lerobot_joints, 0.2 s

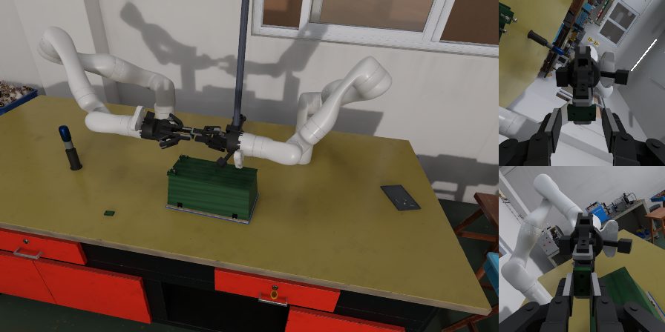R joints -44 61 -54 117 -62 52 -62, 441 -85 287, 0 100 0, 85 0 -52, 17. L joints -22 57 -45 114 -81 56 39, 443 -33 286, -6 -100 2, 52 -2 86, 44. Camera 1310 262 809, -81 -11 -58, -17 98 5
{"right_j1.pos": -44.3, "right_j2.pos": 60.5, "right_j3.pos": -53.9, "right_j4.pos": 117.3, "right_j5.pos": -62.2, "right_j6.pos": 52.2, "right_j7.pos": -61.9, "right_grip.pos": 20, "left_j1.pos": -21.5, "left_j2.pos": 57.3, "left_j3.pos": -44.7, "left_j4.pos": 113.7, "left_j5.pos": -80.7, "left_j6.pos": 55.8, "left_j7.pos": 38.7, "left_grip.pos": 52}

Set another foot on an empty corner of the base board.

{"right_j1.pos": -44.3, "right_j2.pos": 60.5, "right_j3.pos": -53.9, "right_j4.pos": 117.3, "right_j5.pos": -62.2, "right_j6.pos": 52.2, "right_j7.pos": -61.9, "right_grip.pos": 0, "left_j1.pos": -20.9, "left_j2.pos": 57.4, "left_j3.pos": -44.9, "left_j4.pos": 113.6, "left_j5.pos": -81.2, "left_j6.pos": 55.4, "left_j7.pos": 38.9, "left_grip.pos": 52}
